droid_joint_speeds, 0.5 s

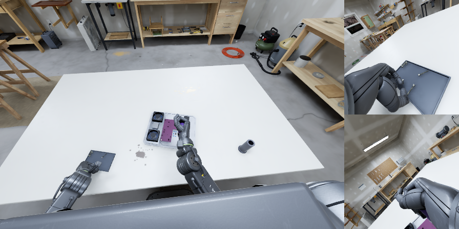R joints -22 4 -31 125 -70 -31 144, 430 -44 1003, 78 62 -8, 62 -78 5, 0, tips 29 55 85, 17 32 57, 5 30 59, -7 24 57, -18 23 56. L joints -37 37 0 119 -8 -58 91, 316 371 784, 19 -15 -97, -59 -81 0, 3, tips 14 -28 90, 15 -51 92, 5 -36 62, -8 -34 55, -18 -33 50. Torso joints 794. Base. Head -6 54. Camera 124 -6 1455, 58 -6 -81, -10 -99 0

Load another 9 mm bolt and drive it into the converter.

[0.00, 0.00, 0.00, 0.00, 0.00, 0.00, 0.00, 1.00, 0.000, 0.001, -0.001, 0.000, 0.000, 0.000, 0.000, 0.000, 0.000, 0.000, 0.000, 0.000, 0.000, 0.000, 0.000, 0.01, 0.00, 0.00, -0.01, 0.00, 0.00, 0.00, 0.96, 0.000, 0.000, 0.000, 0.000, 0.000, 0.000, 0.000, 0.000, 0.000, 0.000, 0.000, 0.000, 0.000, 0.000, 0.000, 0.000, 0.000, 0.000, 0.000, 0.00, 0.00]
